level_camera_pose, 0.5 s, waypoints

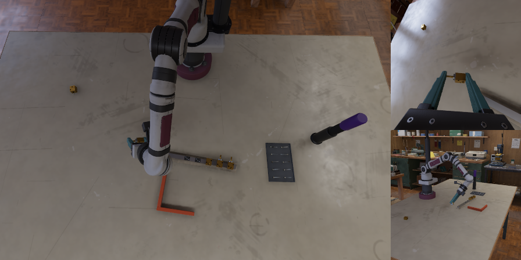R -199 712 186, -46 77 45, 89 43 16, 45. Camera 781, 1 95 30, 100 -1 0
R450678296454577545589543516045

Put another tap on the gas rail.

R465676293455583533573555459035
